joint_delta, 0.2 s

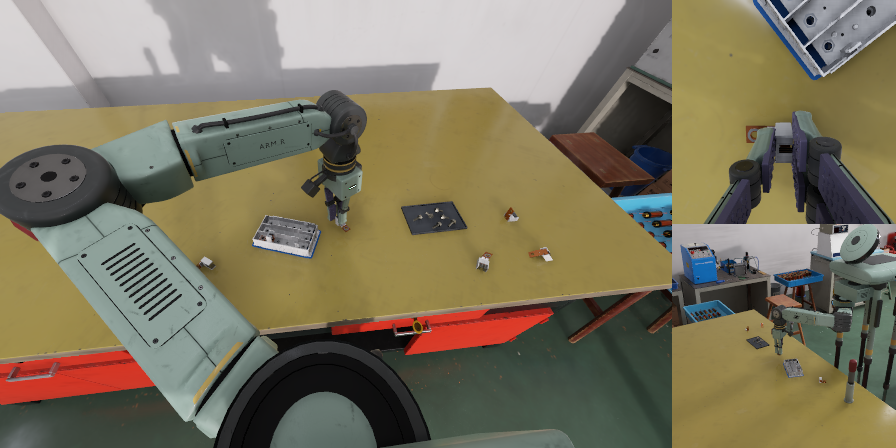R joints -52 105 87 118 -105 -85 -6, 648 -62 65, 0 0 -100, 86 51 0, 12. Torso joints 576. Base. Camera 232 -8 540, 63 -7 -77, -11 -99 0

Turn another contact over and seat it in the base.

R480521482496475492472488 T503 B500500500
